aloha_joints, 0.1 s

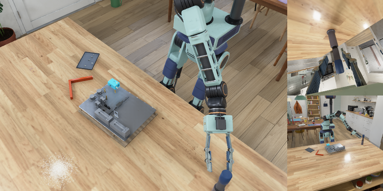R joints -22 65 31 98 11 -40 -37, 544 524 911, 61 61 -50, -70 71 0, 58. Torso joints 429. Base. Camera 1019 627 1765, -45 -47 -75, -72 69 0
[-0.382, 1.138, 0.548, 1.709, 0.192, -0.694, -0.652, 0.42, 0.429, 0.000, 0.000, 0.000]

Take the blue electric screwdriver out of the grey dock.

[-0.385, 1.146, 0.547, 1.698, 0.191, -0.691, -0.652, 0.42, 0.429, 0.000, 0.000, 0.000]
